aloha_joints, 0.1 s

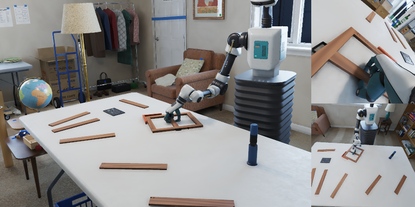R joints 6 18 93 -7 -68 44, 462 -399 -3, 0 0 -100, 77 -64 0, 13, tips 17 27 107, 17 66 107, 6 45 63, -10 43 56, -22 42 51. Torso joints 347. Base. Camera 1948 684 692, -74 -61 -29, -62 78 -4
[0.097, 0.306, 1.620, -0.128, -1.187, 0.768, 0.14, 0.017, 0.027, 0.107, 0.017, 0.066, 0.107, 0.006, 0.045, 0.063, -0.010, 0.043, 0.056, -0.022, 0.042, 0.051, 0.347, 0.000, 0.000, 0.000]

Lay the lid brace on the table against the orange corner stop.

[0.097, 0.308, 1.628, -0.126, -1.195, 0.767, 0.00, 0.017, 0.037, 0.103, 0.019, 0.055, 0.102, 0.006, 0.045, 0.064, -0.010, 0.043, 0.056, -0.021, 0.041, 0.052, 0.347, 0.000, 0.000, 0.000]
